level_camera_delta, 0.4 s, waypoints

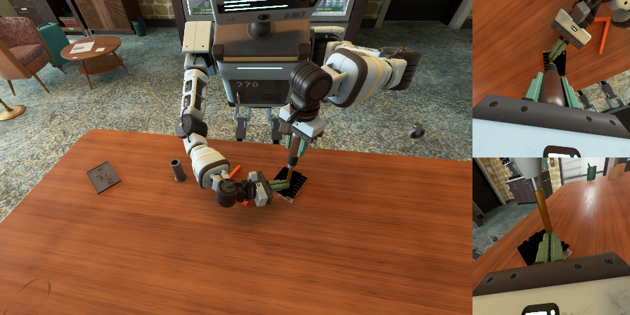R 136 642 442, 94 21 27, 28 0 -96, 3. L 146 465 445, -1 100 0, -61 -1 79, 34. Base. Camera 717, -4 74 67, 100 5 0

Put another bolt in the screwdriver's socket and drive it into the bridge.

R498501500500500500512 L500498501501500500466 B500500500
